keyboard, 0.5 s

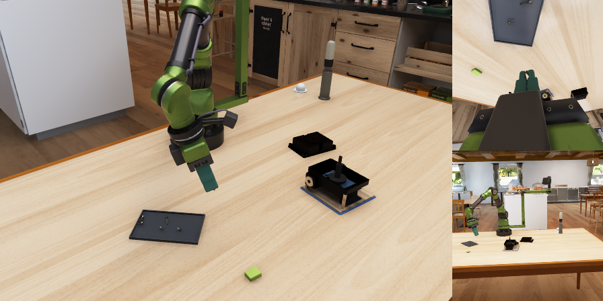R -35 448 680, 30 95 9, -25 -2 97, 6. Camera 553, 0 48 88, 100 0 0

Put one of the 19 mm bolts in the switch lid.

> d100 r16 w50 k3 e1 j13 x2
